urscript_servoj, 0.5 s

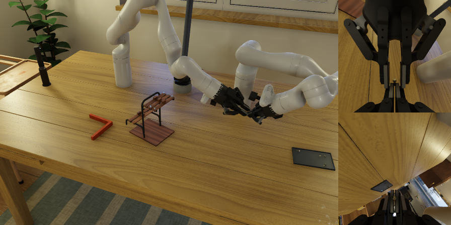R joints 54 52 -3 86 -90 36 -89, 302 364 140, -20 80 -57, -88 10 46, 18. L joints 103 -91 81 107 41 101 49, 301 402 129, -42 -59 -68, -88 10 46, 2. Camera 1344 449 814, -77 -30 -57, -36 93 -1
servoj([0.9371, 0.9031, -0.0581, 1.4978, -1.5708, 0.6335, -1.5570]) # right
rq_move(201) # right
servoj([1.7932, -1.5920, 1.4115, 1.8626, 0.7121, 1.7567, 0.8485]) # left
rq_move(250) # left

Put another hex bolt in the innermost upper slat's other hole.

servoj([0.9365, 0.9018, -0.0580, 1.4987, -1.5712, 0.6333, -1.5562]) # right
rq_move(249) # right
rq_move(255) # left
